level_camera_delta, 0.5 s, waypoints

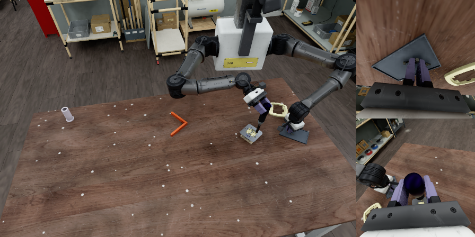R 401 802 760, 59 43 -68, -76 0 -65, 37. L 620 1036 815, 12 99 9, -32 -5 95, 8. Base. Camera 1824, -2 75 66, 100 2 0

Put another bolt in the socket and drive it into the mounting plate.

R500499499501500500490 L532500479558515521497 B501500500
